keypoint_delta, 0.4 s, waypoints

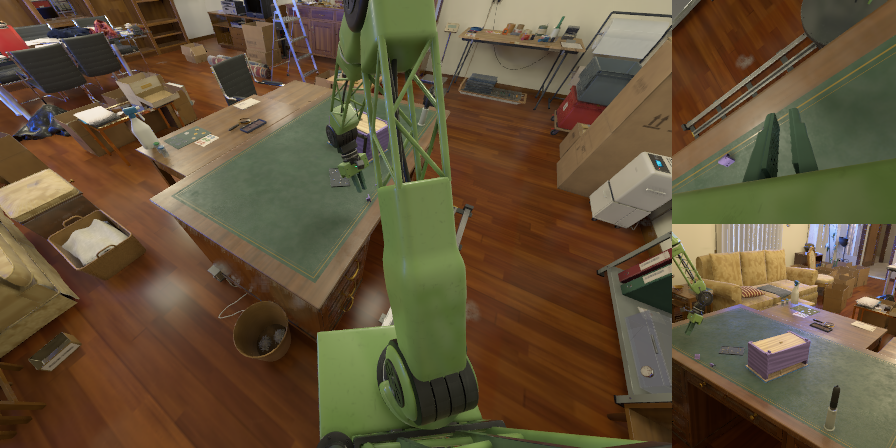R 109 614 686, 37 87 -33, -78 9 -62, 15. Base. Head -5 50. Camera 737, 0 77 64, 100 0 0

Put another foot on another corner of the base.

R466537515565455539591458519 B501500500 E497500
